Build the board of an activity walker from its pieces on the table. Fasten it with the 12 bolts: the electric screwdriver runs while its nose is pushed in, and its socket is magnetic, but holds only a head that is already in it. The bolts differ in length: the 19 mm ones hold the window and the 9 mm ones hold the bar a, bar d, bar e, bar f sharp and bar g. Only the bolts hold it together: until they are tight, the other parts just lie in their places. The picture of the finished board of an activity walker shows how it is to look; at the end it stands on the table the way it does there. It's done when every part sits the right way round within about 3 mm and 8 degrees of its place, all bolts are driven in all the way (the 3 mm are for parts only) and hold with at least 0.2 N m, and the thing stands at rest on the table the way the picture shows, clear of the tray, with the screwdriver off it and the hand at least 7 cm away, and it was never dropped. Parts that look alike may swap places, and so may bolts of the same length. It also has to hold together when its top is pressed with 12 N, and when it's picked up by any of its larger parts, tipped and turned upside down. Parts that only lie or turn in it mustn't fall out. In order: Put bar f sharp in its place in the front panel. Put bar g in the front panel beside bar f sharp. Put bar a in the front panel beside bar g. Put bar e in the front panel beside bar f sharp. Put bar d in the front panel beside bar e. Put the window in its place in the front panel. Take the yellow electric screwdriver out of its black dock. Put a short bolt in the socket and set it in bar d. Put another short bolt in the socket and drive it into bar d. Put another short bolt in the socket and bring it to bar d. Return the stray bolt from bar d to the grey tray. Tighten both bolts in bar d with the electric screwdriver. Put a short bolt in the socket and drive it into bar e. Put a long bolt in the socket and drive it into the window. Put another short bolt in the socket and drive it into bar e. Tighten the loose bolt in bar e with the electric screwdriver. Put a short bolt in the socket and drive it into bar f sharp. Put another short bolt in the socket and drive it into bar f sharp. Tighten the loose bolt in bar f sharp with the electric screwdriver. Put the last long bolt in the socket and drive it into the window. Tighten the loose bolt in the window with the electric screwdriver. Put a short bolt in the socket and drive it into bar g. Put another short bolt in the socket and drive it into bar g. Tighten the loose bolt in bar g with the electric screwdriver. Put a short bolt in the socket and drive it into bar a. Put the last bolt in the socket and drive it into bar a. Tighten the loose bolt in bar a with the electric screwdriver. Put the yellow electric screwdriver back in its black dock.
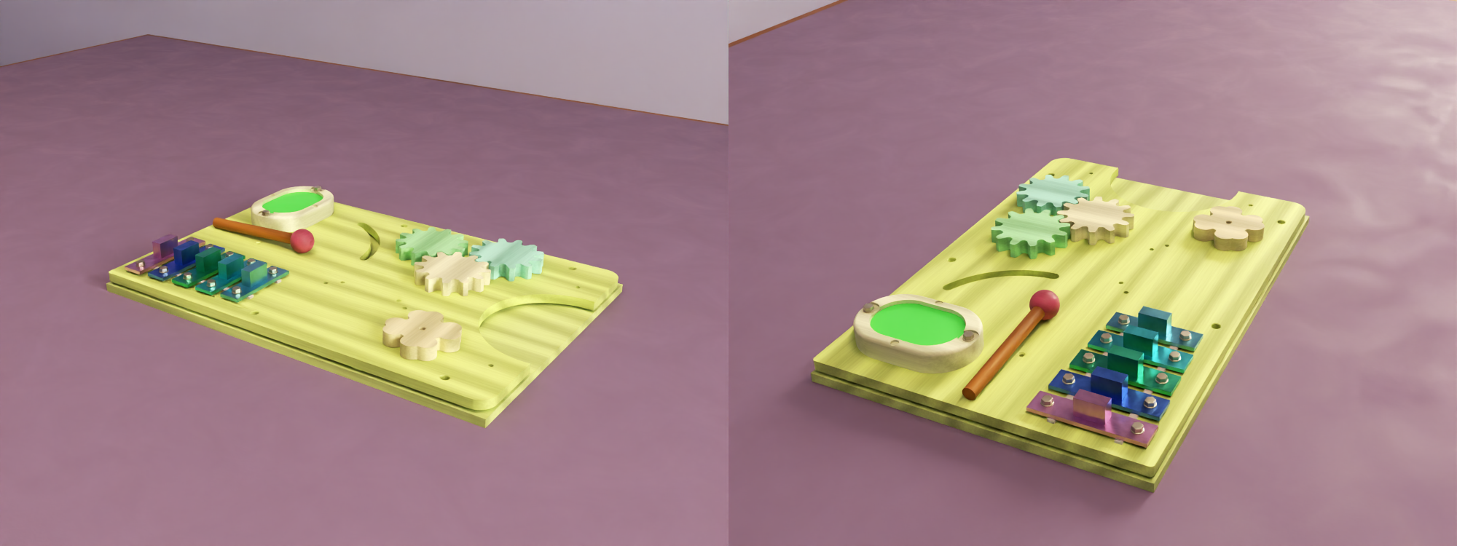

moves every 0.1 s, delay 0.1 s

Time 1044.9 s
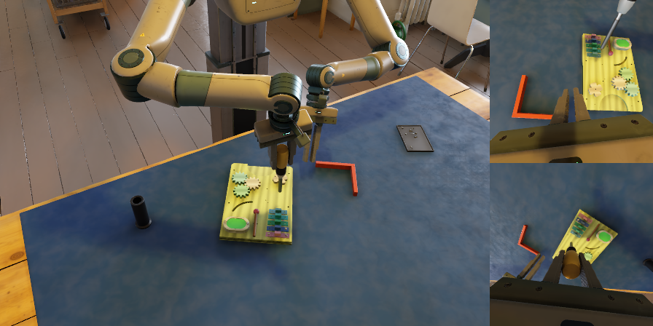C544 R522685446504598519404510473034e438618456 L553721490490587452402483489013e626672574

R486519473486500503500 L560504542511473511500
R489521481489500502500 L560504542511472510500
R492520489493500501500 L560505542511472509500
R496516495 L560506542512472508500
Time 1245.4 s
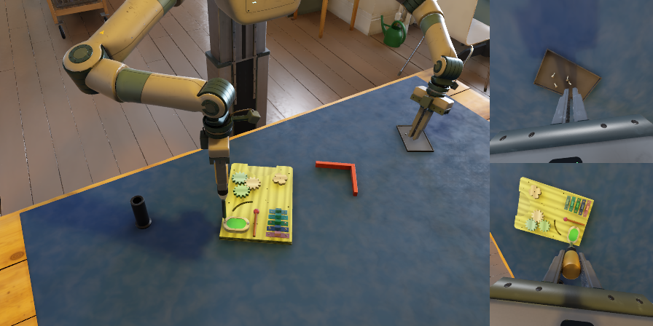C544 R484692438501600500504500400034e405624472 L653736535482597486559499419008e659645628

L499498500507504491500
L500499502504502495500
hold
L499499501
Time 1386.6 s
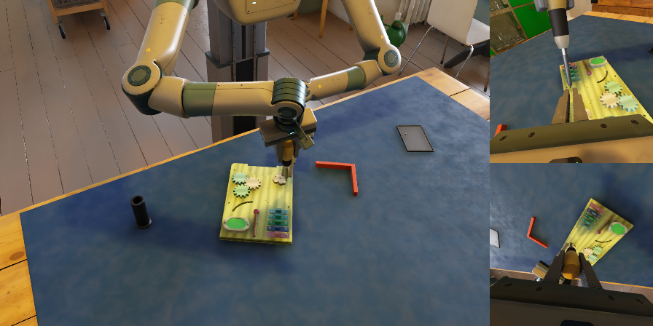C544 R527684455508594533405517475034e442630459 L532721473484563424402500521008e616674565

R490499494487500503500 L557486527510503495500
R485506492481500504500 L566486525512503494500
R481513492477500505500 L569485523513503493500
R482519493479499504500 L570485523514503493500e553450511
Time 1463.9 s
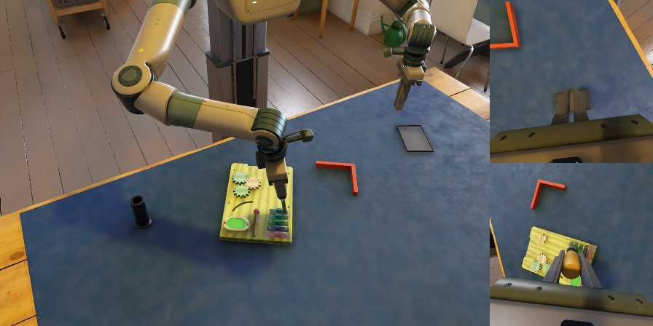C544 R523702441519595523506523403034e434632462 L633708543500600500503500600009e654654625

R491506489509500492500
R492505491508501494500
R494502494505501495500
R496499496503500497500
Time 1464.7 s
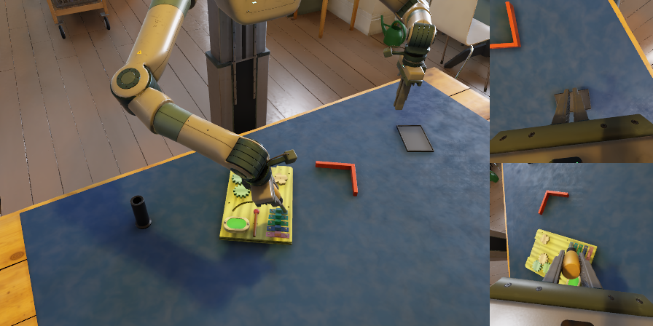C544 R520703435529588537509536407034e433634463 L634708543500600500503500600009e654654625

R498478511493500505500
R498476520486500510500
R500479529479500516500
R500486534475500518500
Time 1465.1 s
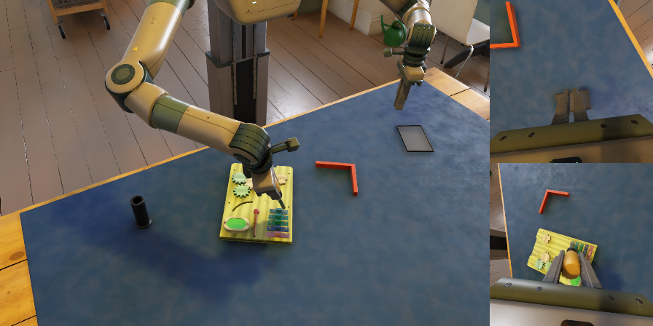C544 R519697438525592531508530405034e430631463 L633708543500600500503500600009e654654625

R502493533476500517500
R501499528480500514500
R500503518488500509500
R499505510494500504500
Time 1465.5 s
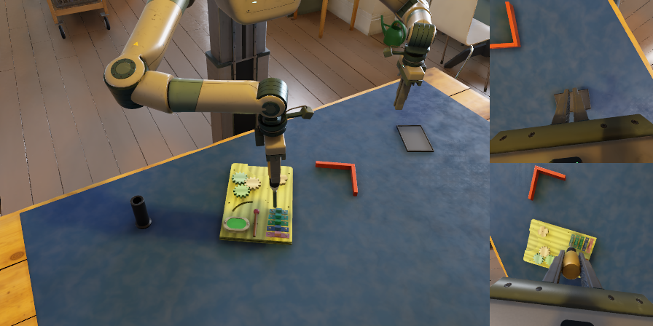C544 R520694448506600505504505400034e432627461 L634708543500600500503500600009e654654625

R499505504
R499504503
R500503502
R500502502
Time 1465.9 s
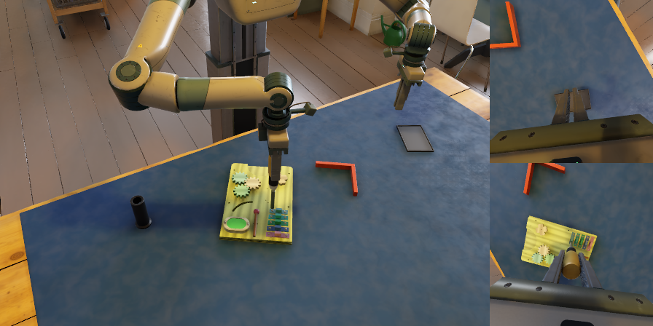C544 R519696450502600500504500400034e433628461 L633708543500600500503500600009e654654625

R500502501
R500502500
hold
R499500501
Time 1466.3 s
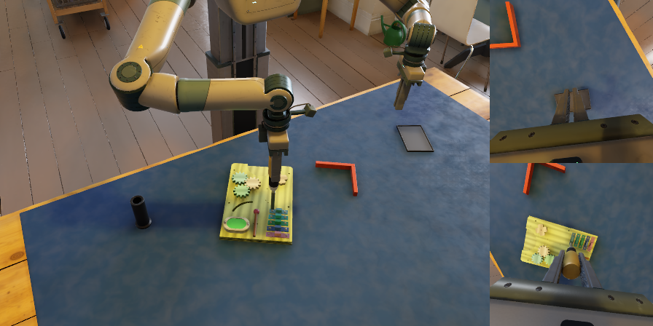C544 R520697450503600500504500400034e433629461 L634708543500600500503500600009e654654625

R499499501
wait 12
R500499501
R500500501
R499501501
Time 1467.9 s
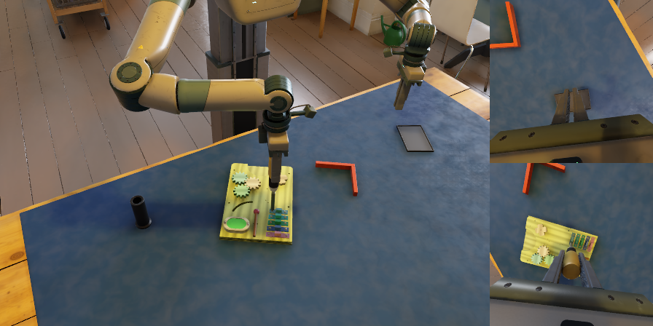C544 R520698450503600500504500400034e433629461 L634708543500600500503500600009e654654625

R499501502
R499501502
R499500501
hold
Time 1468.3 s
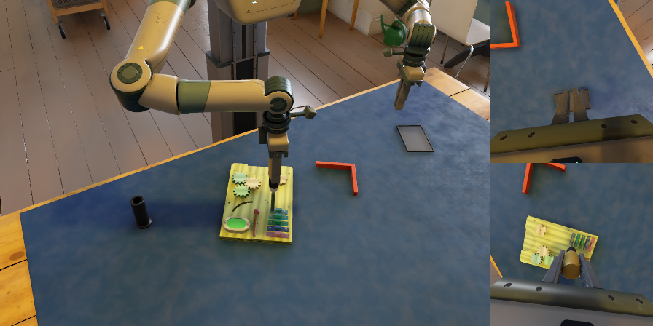C544 R520699451503600500504500400034e433630461 L634708543500600500503500600009e654654625

R499499501
R499499501
hold
R498499500
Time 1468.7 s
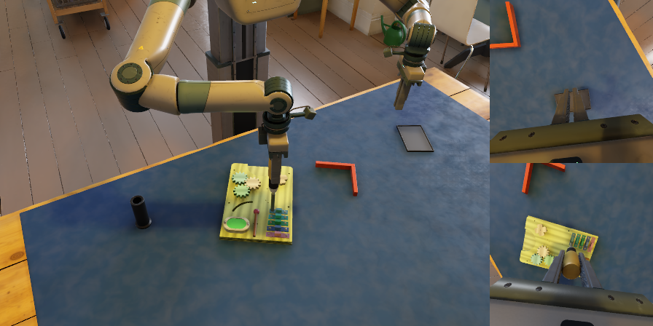C544 R520699451503600500504500400034e433630461 L634708543500600500503500600009e654654625

R499499500
hold
hold
R499500501
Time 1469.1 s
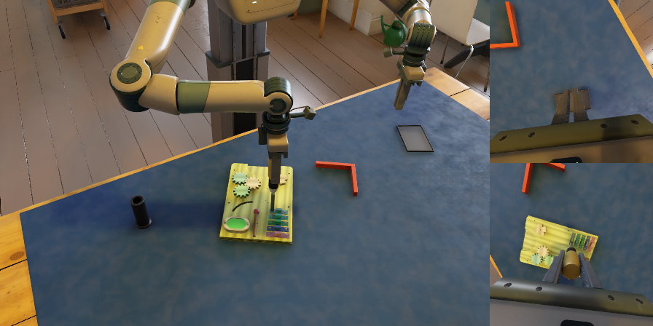C544 R520699450503600500504500400034e433630461 L634708543500600500503500600009e654654625

hold
hold
R499501501
R499502501
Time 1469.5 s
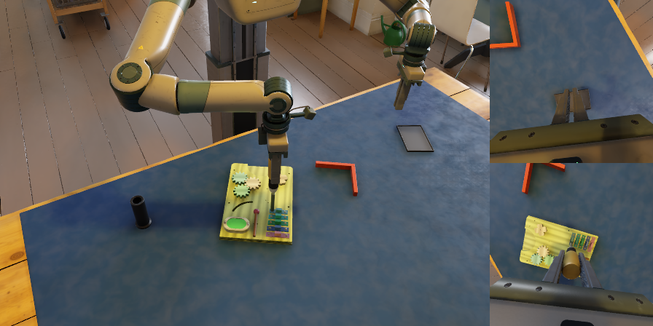C544 R520699450503600500504500400034e433630461 L634708543500600500503500600009e654654625

R499498501
hold
hold
hold
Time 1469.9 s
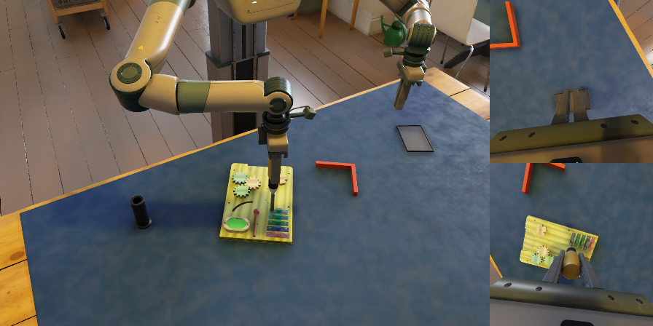C544 R519699451503600500504500400034e433630461 L634708543500600500503500600009e654654625

hold
hold
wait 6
R500499501
R499501501
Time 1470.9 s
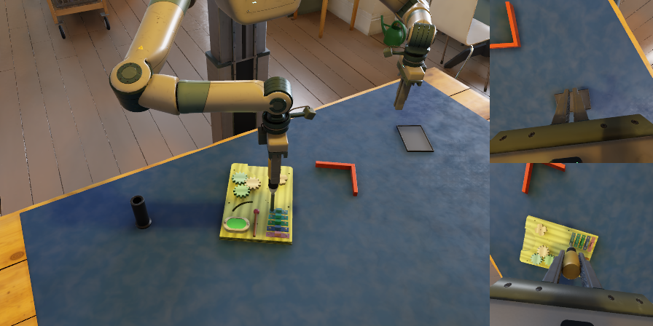C544 R519699450503600500504500400034e433630461 L634708543500600500503500600009e654654625

R499504501
R499507501
R499508501
R499505501
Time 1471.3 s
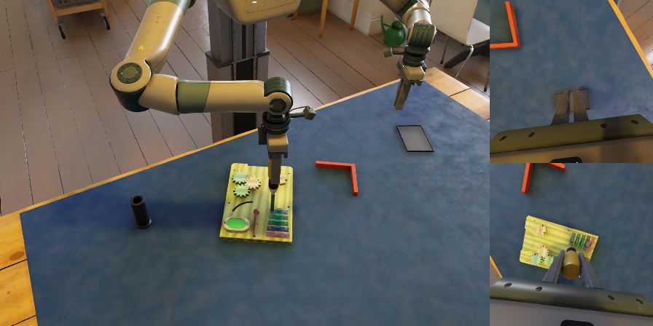C544 R519700450503600500504500400034e433630461 L634708543500600500503500600009e654654625

R499504501500500500500
hold
R499504501
R498504501
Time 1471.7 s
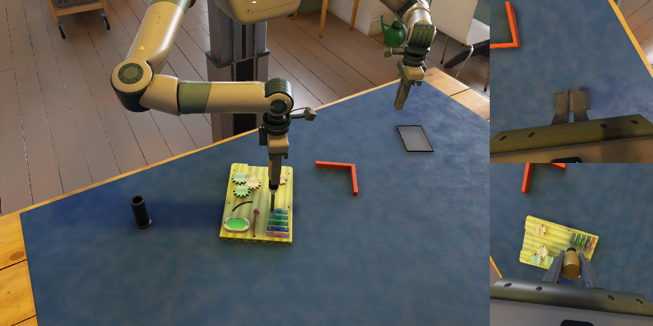C544 R520700451502600500504500400034e434630461 L634708543500600500503500600009e654654625

hold
R498504501
R499504500
R499504501
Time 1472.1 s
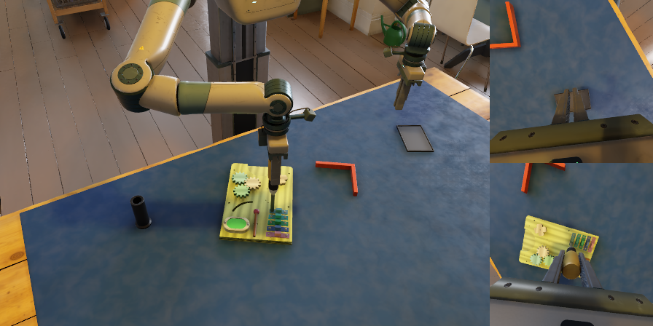C544 R520701451502600500504500400034e433631462 L634708543500600500503500600009e654654625

R499504501
hold
R498505501
hold
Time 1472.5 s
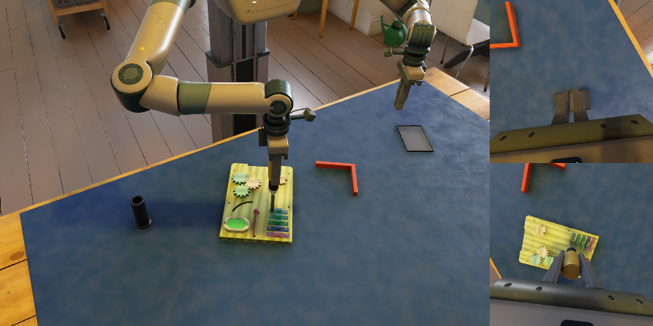C544 R520701451502600500504500400034e434631462 L634708543500600500503500600009e654654625

hold
hold
hold
R499505500
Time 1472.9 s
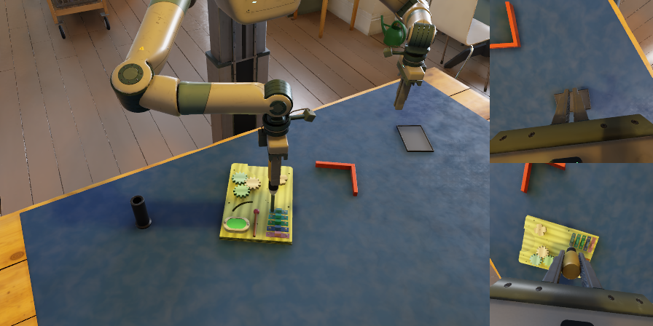C544 R520701451502600500504500400034e433631462 L634708543500600500503500600009e654654625

hold
hold
hold
hold
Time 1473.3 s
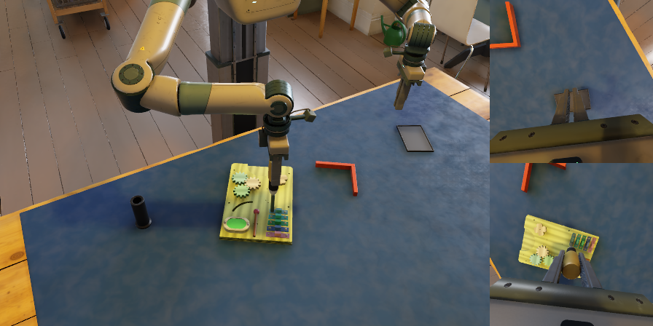C544 R520701451502600500505500400034e434631462 L634708543500600500503500600009e654654624

R498505501
hold
hold
hold
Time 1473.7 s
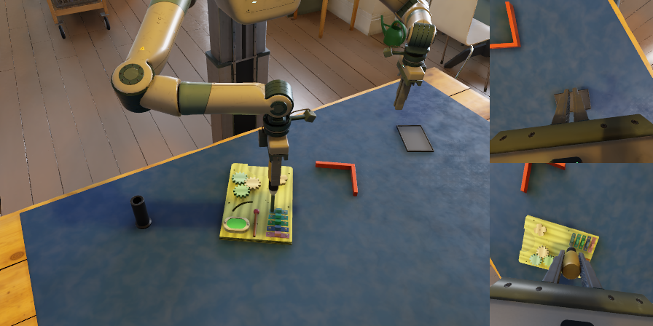C544 R520701451502600500504500400034e434631462 L634708543500600500503500600009e654654624

hold
hold
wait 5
Re501517507
hold
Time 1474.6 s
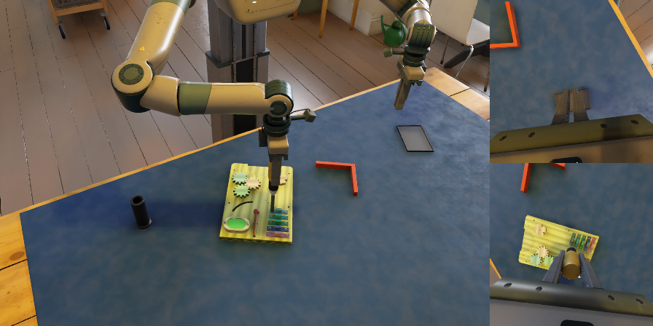C544 R520701451502600500504500400034e434631462 L634708543500600500503500600009e654654624

hold
hold
hold
hold
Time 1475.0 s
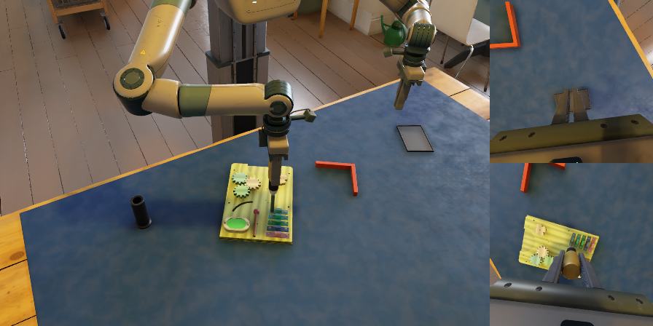C544 R520701451502600500504500400034e434634463 L634708543500600500503500600009e654654624

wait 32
R498504500
R497502499501500499500
R495500498502500497500
R492499496504500495500
R489500494505500493500
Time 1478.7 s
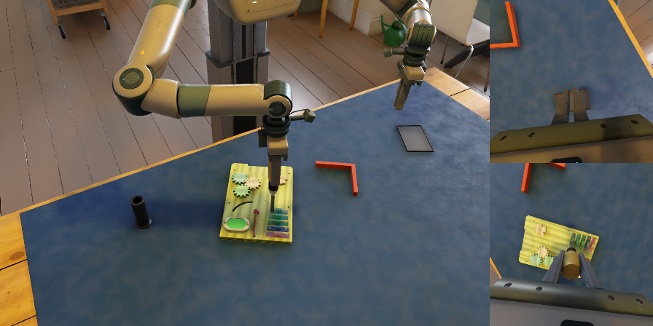C544 R519701450503600501504501400034e433634463 L634708543500600500503500600009e654654624

R487501492506500491500
R486503491507501490500
R485504490508501489500
R485505489508501489500
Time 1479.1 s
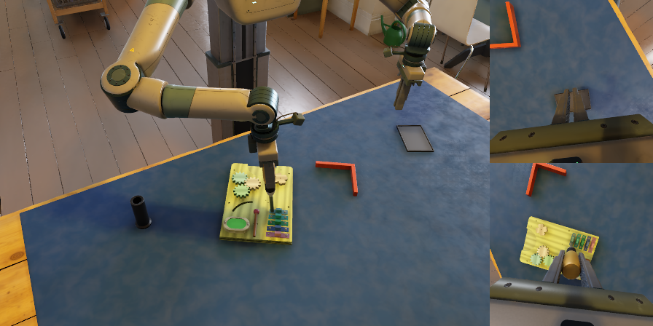C544 R516701448512599508505507400034e425633465 L633708543500600500503500600009e654654625

R485506489508500489500
R486506490508500489500
R485506490508500489500
R486507491508500490500
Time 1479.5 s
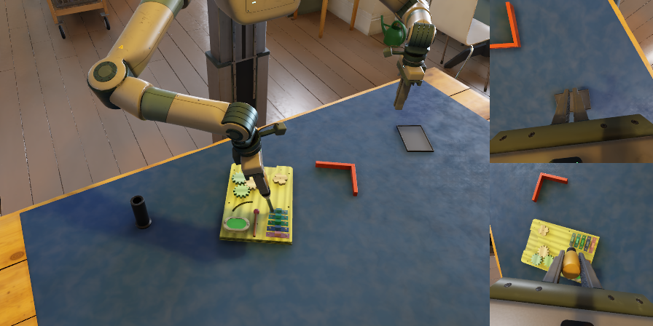C544 R511702444525595518506517402034e417633469 L633708543500600500503500600009e654654625

R488507492507500491500
R490506494506500493500
R493503496504500495500
R495499498
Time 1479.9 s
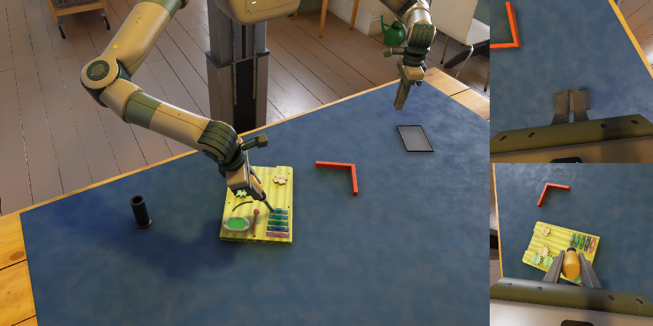C544 R507704441536589527509525404034e413634471 L633708543500600500503500600009e654654625

R497495500
R498490500500500500500
R499485500
R498478500500499499500
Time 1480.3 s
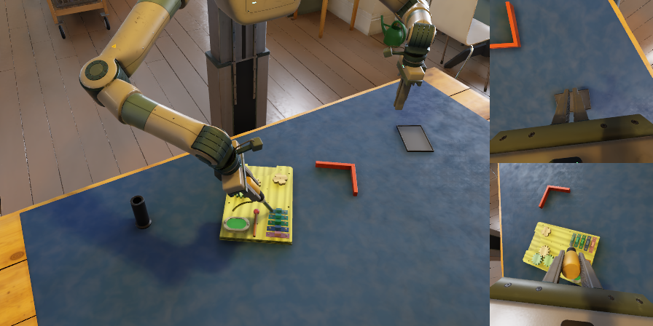C544 R506703440538588528509527404034e412634472 L633708543500600500503500600009e654654625

R492469501498497500500
R482463502496494500500
R466464504493490501500
R454468505491486501500
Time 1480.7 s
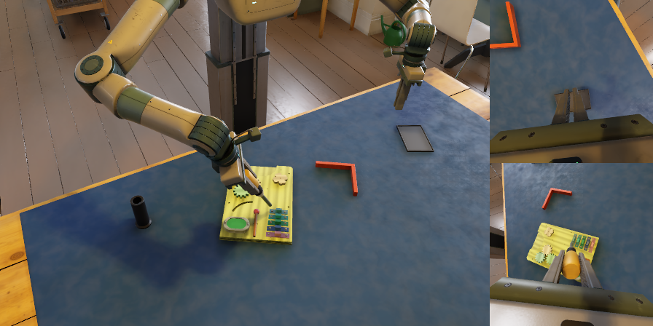C544 R504695440537589527512525404034e410630472 L633708543500600500503500600009e654654625

R446473506489483502500
R443476504489481502500
R442479503489481503500
R442481502489480504500
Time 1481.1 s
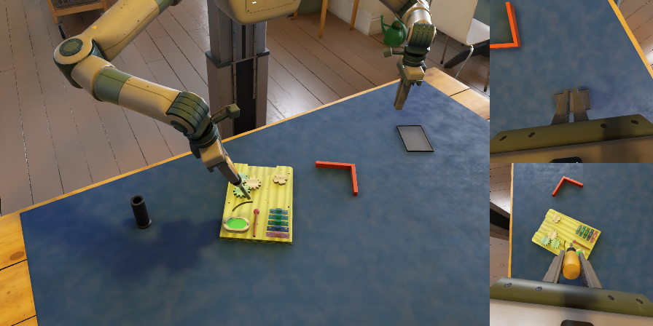C544 R488686441531592522528514405034e398621476 L633708543500600500503500600009e654654625

R442483503489480504500
R442483504490480504500
R441482504490480504500
R441481503491480505500
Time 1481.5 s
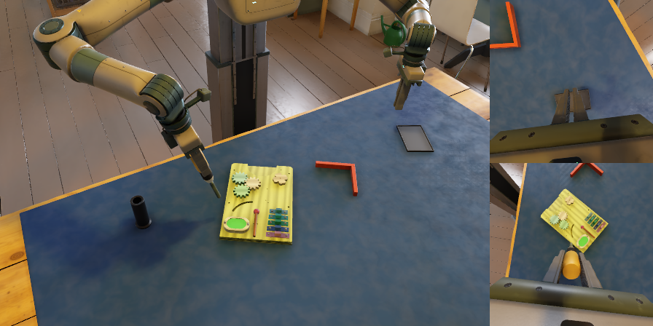C544 R470681442523596517548504412034e387612483 L633708543500600500503500600009e654654625

R441481502491480505500
R442481503492480506500
R442481504492480506500
R442481505492479506500
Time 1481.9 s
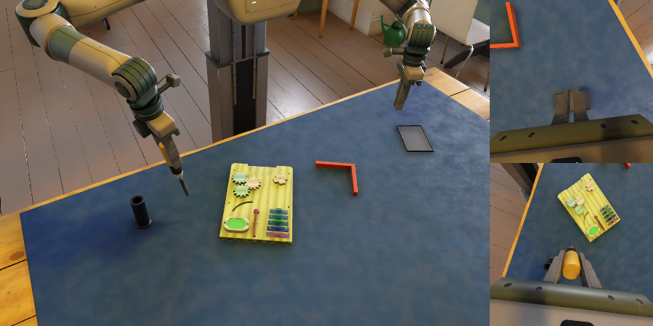C544 R451675442515598511566498425034e377602492 L633708543500600500503500600009e654654624

R442482505492479506500
R444486505493480506500
R450493505494483506500
R459501505496486506500
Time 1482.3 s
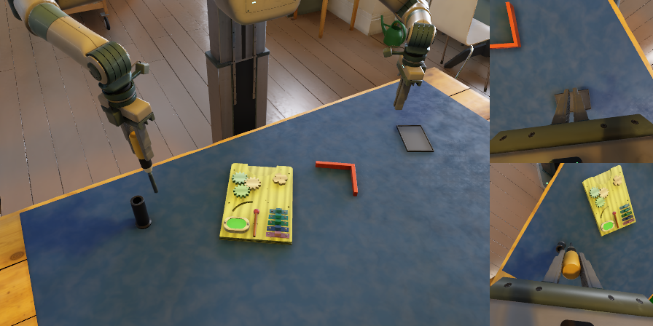C544 R432670443507600504582497442034e369591502 L633708543500600500503500600009e654654624

R474508503
R487510502499495502500
R495508501
hold
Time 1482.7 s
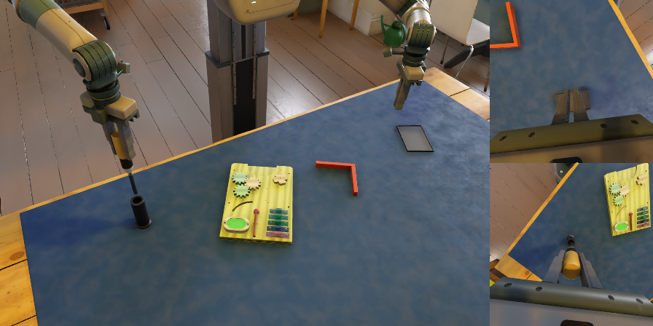C544 R422672444501600501588499453034e367585507 L633708543500600500503500600009e654654624

hold
hold
hold
hold
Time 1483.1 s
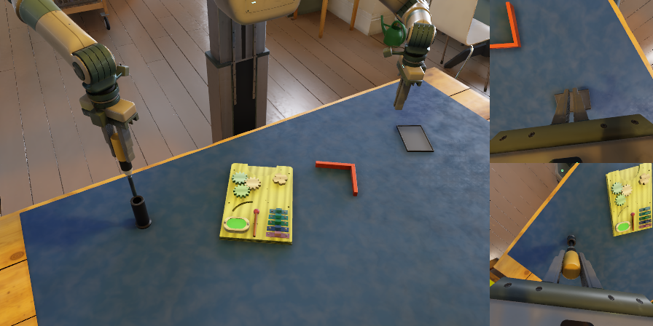C544 R421674444501600501589499454034e367585507 L633708543500600500503500600009e654654624

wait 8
R501502501
R501509501
R500520501
R500530501
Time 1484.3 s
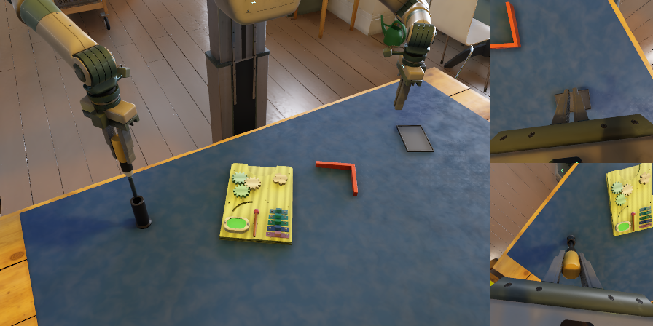C544 R422675444501600501589499454034e367586507 L633708543500600500503500600009e654654624

R500537501
R501540501
R500541501
R500540500
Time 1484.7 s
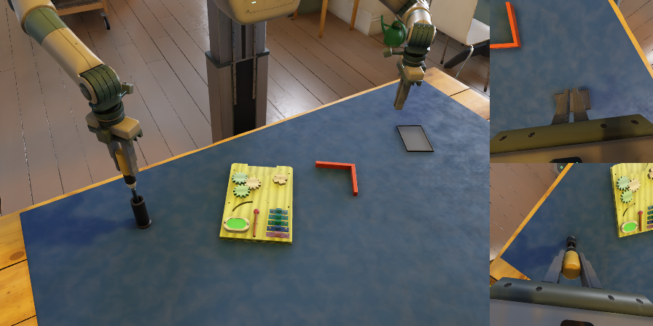C544 R421688444501600501589499454034e368589504 L633708543500600500503500600009e654654624

R500534501
R500526500
R500515501
hold
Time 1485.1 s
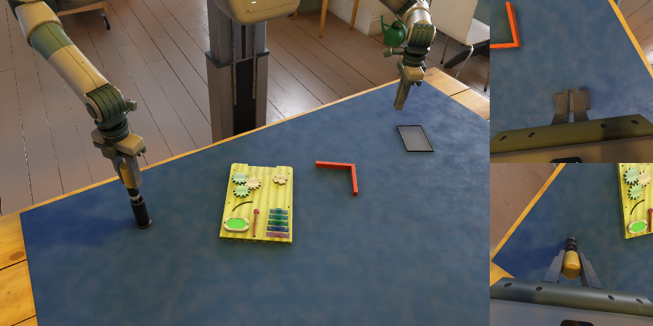C544 R421699444502600501589499454034e370594502 L633708543500600500503500600009e654654624

hold
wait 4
R500499501
R501500501
R501502502
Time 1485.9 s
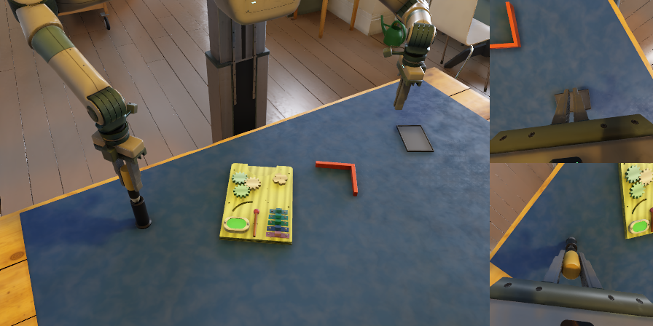C544 R421700444501600501589499454034e370595501 L633708543500600500503500600009e654654624

R501503502
R500504502
R500504502
R500503502
